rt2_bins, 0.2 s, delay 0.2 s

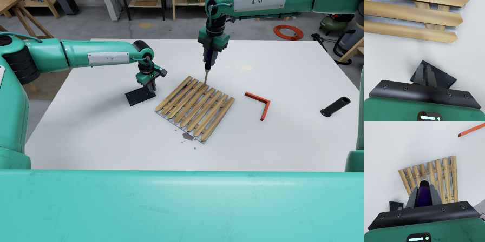R 683 -115 206, 0 0 -100, -64 -76 0, 29. L 652 157 56, 0 -2 -100, -77 64 -2, 8. Base. Camera 125 0 610, 52 0 -86, 1 -100 0

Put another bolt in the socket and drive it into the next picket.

0 128 128 128 128 128 128 255 134 139 124 128 128 97 234 128 128 128
